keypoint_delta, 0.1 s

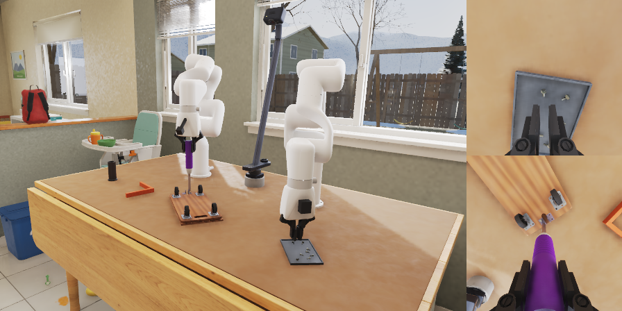R -188 271 1410, 0 100 1, -97 -1 25, 31. L 207 448 955, 0 100 0, 97 0 23, 10. Camera 500, 0 21 98, 100 -2 0

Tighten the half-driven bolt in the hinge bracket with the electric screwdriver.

R500500501470500509530500493 L500500500505500501496500499
